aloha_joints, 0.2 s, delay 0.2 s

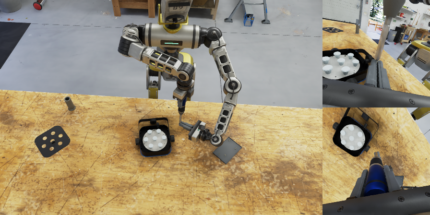R joints 118 -3 -106 69 -58 85 7, 444 72 318, 0 0 -100, -87 50 0, 34. L joints 67 25 -97 43 -14 95 -118, 448 81 130, -49 -86 -14, -87 50 0, 2. Torso joints 411. Base. Camera 1158 27 1245, -59 -5 -81, -8 100 0
[1.161, 0.438, -1.696, 0.758, -0.250, 1.653, -2.066, 0.02, 2.061, -0.058, -1.850, 1.198, -1.006, 1.489, 0.119, 0.31, 0.411, 0.000, 0.000, 0.000]

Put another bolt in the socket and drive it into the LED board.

[1.161, 0.439, -1.695, 0.759, -0.245, 1.656, -2.064, 0.00, 2.081, -0.070, -1.885, 1.190, -0.965, 1.474, 0.413, 0.22, 0.411, 0.000, 0.000, 0.000]
